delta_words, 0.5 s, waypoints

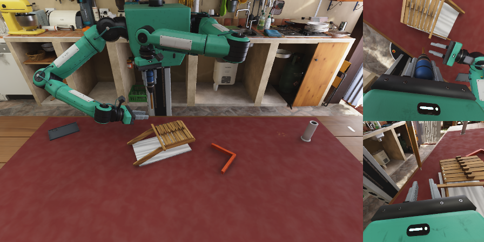R -189 578 824, 80 36 47, 50 1 -86, 30. L -148 401 849, -1 100 -1, -85 -1 -52, 36. Base. Camera 700, 0 60 80, 100 -1 0

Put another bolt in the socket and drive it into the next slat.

R right 102 up 8 near 50 tipnear 6 cw 4 tipleft 11 open 1 L right 86 down 15 near 27 tipaway 0 close 36 B500500500
